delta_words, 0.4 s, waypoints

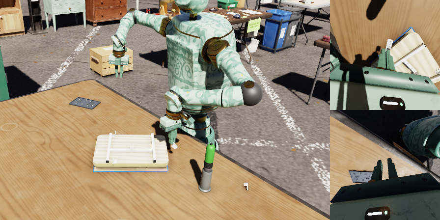R -227 718 1771, 0 100 1, 100 0 -5, 16. L 75 764 1173, 0 100 1, -80 1 -60, 1. Base. Camera 849, 3 47 88, 100 -6 0

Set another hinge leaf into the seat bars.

R right 0 L left 77 away 94 cw 23 close 1 B500500500
